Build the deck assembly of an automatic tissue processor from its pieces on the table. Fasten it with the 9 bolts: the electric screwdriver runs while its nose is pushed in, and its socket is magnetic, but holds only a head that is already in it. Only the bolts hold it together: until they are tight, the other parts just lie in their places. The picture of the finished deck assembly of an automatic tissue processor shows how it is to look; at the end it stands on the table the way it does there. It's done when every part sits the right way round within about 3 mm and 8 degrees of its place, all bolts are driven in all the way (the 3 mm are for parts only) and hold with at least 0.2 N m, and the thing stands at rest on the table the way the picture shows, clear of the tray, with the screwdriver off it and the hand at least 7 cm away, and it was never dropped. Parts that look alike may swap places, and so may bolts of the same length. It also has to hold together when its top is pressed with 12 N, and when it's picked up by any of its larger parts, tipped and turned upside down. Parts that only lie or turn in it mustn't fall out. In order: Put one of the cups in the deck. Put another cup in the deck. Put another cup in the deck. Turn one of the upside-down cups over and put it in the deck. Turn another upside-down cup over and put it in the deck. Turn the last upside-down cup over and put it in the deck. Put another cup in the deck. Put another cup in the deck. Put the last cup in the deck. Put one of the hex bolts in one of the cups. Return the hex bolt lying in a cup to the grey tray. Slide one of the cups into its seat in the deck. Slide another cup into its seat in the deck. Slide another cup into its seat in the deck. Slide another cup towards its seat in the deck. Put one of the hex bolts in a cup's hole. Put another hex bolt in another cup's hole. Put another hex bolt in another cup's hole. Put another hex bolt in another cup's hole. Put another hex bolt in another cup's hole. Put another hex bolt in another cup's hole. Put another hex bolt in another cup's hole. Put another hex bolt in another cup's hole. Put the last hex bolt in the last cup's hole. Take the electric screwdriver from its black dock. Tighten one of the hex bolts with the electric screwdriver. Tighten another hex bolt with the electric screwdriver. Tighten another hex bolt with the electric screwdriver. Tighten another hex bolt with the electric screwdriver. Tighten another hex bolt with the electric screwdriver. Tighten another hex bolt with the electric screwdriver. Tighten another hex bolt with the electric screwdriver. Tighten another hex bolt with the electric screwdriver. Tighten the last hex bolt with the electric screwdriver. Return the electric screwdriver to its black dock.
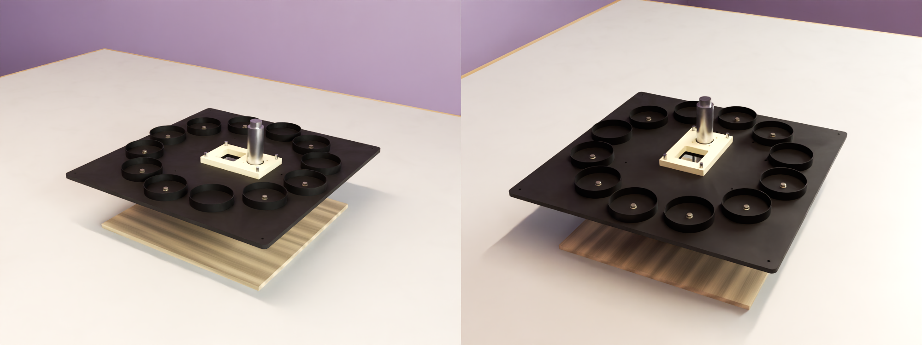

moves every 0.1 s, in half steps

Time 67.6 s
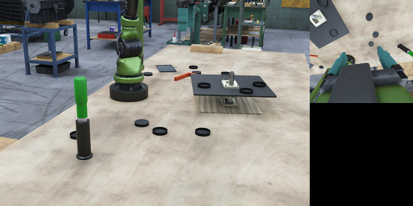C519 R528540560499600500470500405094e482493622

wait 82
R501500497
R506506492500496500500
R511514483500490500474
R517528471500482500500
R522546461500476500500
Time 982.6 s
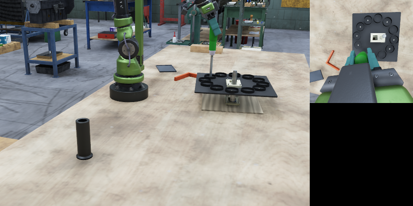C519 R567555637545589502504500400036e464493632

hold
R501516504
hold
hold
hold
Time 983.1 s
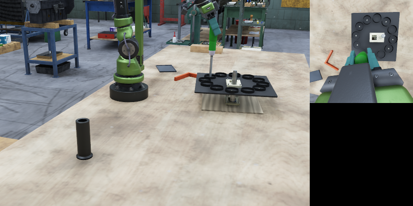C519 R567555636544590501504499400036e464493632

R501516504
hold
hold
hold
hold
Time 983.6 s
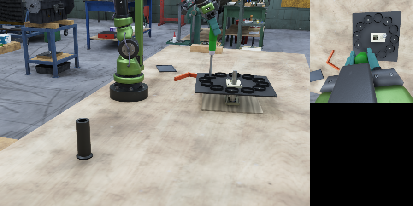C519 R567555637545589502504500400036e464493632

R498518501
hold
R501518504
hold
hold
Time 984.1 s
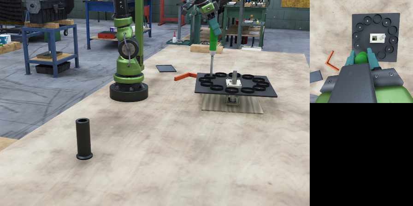C519 R567555636545589500504498400036e464493632

hold
R501518502
hold
hold
hold
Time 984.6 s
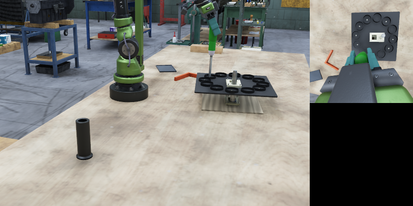C519 R567555636544590500504498400036e464493632

hold
hold
hold
hold
hold
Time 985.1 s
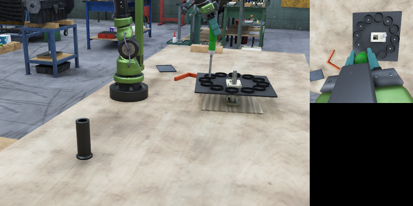C519 R567555637545589503504501400036e464493632

hold
hold
hold
hold
hold
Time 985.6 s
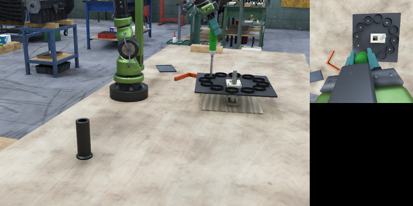C519 R567555636546589502504500400036e464493632

hold
hold
hold
hold
hold
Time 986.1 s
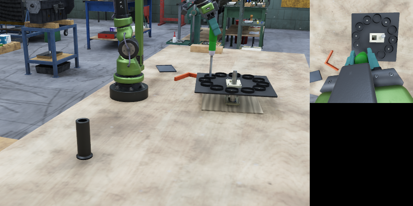C519 R567555636544590501504499400036e464493632

hold
hold
hold
hold
hold
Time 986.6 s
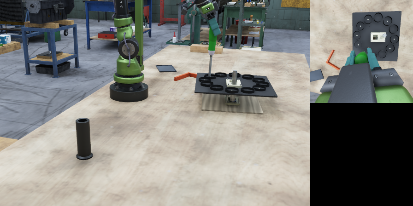C519 R567555637545589503504501400036e464493632

hold
hold
hold
hold
R497512499
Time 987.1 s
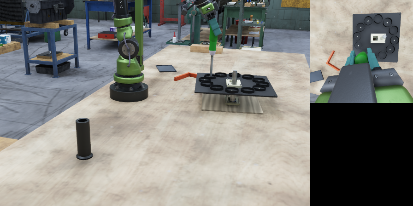C519 R567555636546589502504499400036e464493632

R497508503
R501502502
R499496498
R497494499
R499492503
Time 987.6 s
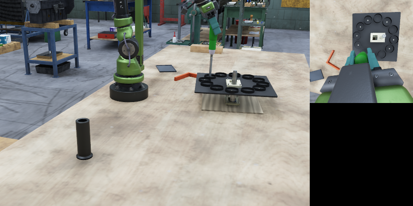C519 R567554636544590502504500400036e464493632

R501490502
R500492500
hold
hold
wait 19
R500502500
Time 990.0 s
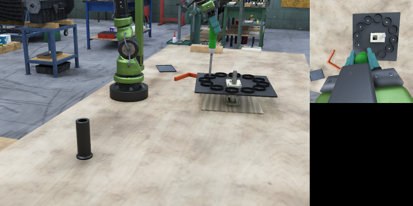C519 R567553637544590502504500400036e464493632

R500504500
R500504500
R500506500
R500506500
R498508501
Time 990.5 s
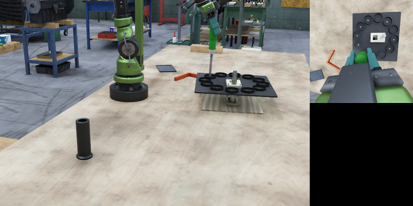C519 R567554637544590502504500400036e464493632

R499510503
R501510502
R500512500
hold
R498512501
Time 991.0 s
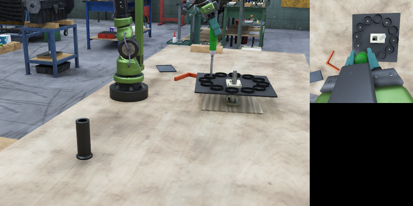C519 R567555636545589501504499400036e464493632

R499514503
hold
hold
hold
hold
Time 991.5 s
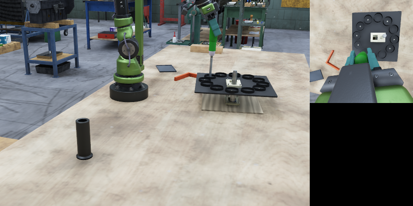C519 R567555637544590502504500400036e465493632

hold
hold
R500510500
hold
hold
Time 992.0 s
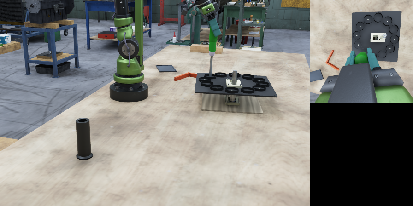C519 R567556636544590502504500400036e465493632

hold
R500510500
hold
hold
hold
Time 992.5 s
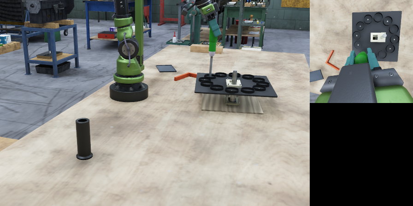C519 R567556636544590502504500400036e465493632

R500510500
hold
R500510500
hold
hold
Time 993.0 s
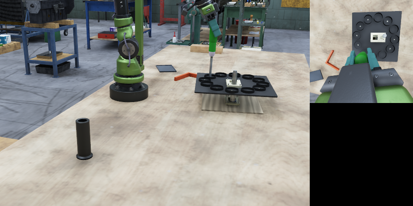C519 R567556636544590502504500400036e465493632

R501510502500500500500
hold
hold
hold
hold
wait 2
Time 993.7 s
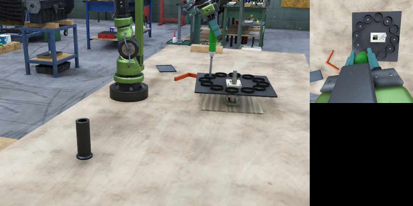C519 R567556637544590502504500400036e465493632

hold
hold
hold
hold
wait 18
R500508500
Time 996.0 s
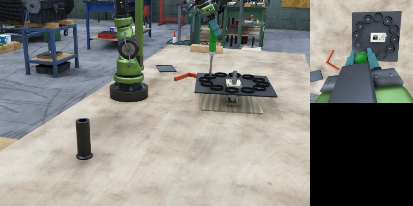C519 R567556637544590502504500400036e465493632

R498506501
R498502501500498500500
R501500502500492500500
R501498502500490500500
R501498502
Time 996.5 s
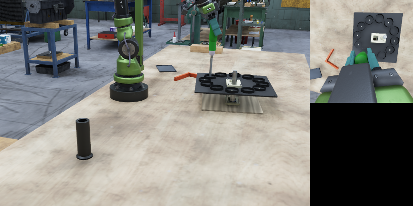C519 R567555637544590504509500400036e465493632

R500492500
R500484500
R499472496
R498470494500502500500
R492476484500508500500
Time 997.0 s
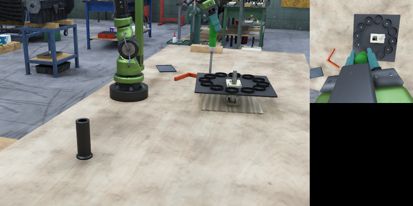C519 R567550636544590503508500400036e464493632

R483484468500514500500
R476494453500520500500
R472500448500524500500
R476504453500522500500
R483510468500514500500
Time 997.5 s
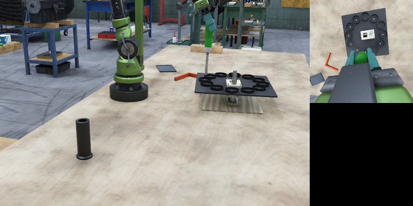C519 R560550624544590495489500401036e458494633

R490512482500508500500
R496510493
R499506498
R500506500
hold
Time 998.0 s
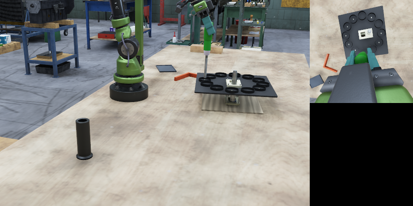C519 R560552622544590494487500401036e457494633

hold
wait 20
R500500500
R500504500
R500506500
R500504500
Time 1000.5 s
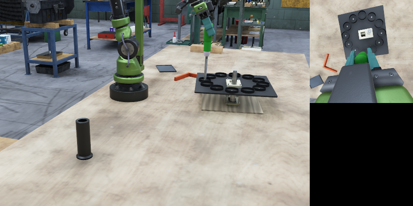C519 R560554622544590494487500401036e457494633

R500504500
R500506500
R498510501
R498514501
R498514501
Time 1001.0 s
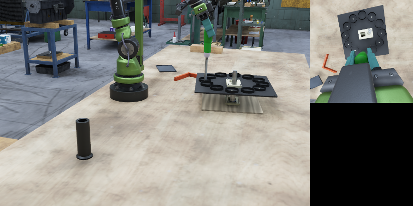C519 R560555622545589494487500401036e457494633

R500512500
R501512502
hold
R501514502
hold
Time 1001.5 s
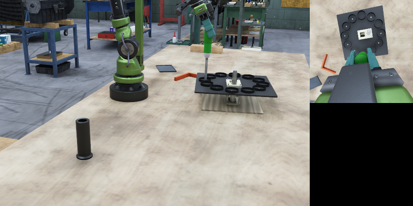C519 R560555622544590492487498401036e457494633

hold
hold
hold
hold
hold
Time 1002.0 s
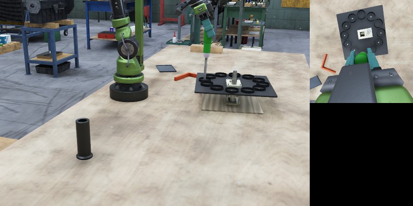C519 R559555622543590493487499401036e457494633

R501514502
hold
R497516499
hold
R501516502
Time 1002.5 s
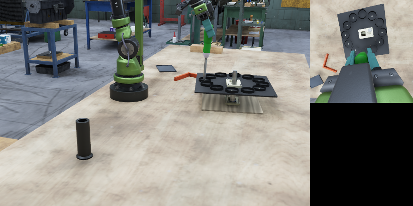C519 R560555623543590495487500401036e458494633

hold
R496518499
hold
hold
R499518498
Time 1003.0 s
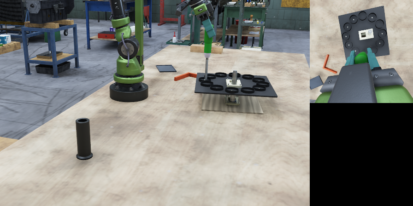C519 R560555622546589494487500401036e457494633

hold
R497520503
hold
hold
hold
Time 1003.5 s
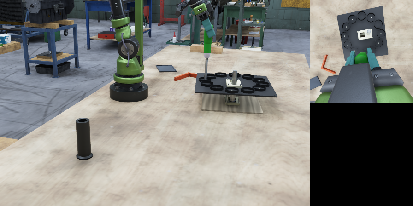C519 R559555622544589493487498401036e457494633

hold
R503520501
hold
hold
hold
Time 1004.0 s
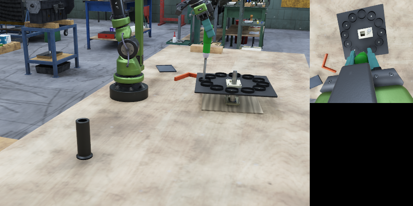C519 R560555622544590495487501401036e457494633

hold
hold
hold
hold
hold
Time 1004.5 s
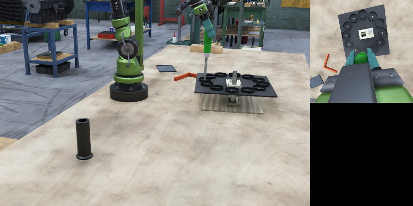C519 R560555622546589495487501401036e457494633

hold
hold
hold
hold
hold
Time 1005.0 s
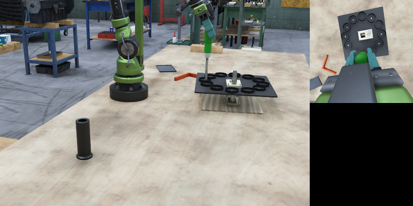C519 R560555622546589494487500401036e457494633

hold
hold
hold
hold
hold
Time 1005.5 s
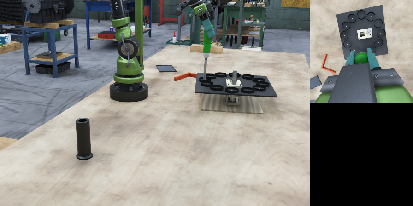C519 R559555622544590493487498401036e457494633

hold
hold
hold
hold
hold
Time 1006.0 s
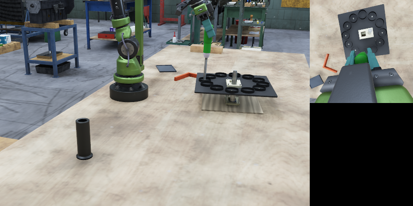C519 R560555622545589495487501401036e457494633

hold
hold
hold
R501518502
R497514497
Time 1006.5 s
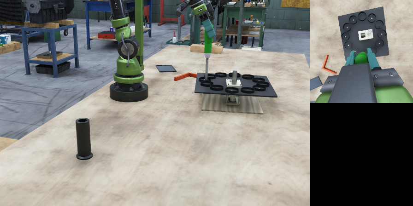C519 R560555622546588493487499401036e457494633

R496510501
R499502504
R502496499
R499492498
R497490499
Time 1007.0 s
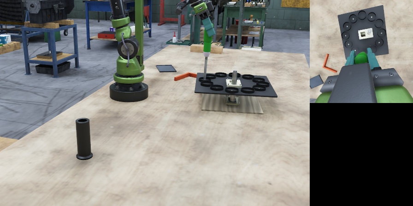C519 R560554622544590494487500401036e457494633

R500490500
hold
R500496500
hold
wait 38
R500500500
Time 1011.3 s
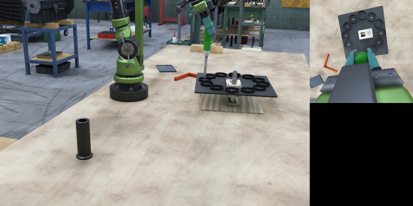C519 R560553622544590494487500401036e457494633

R501502502
R501504502499500498500
R498506501
R497508499
R500508500
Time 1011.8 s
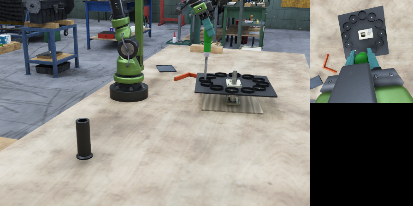C519 R560554622545589494487500401036e457494633

R500510500
R500512500
hold
R498510501
R498512501
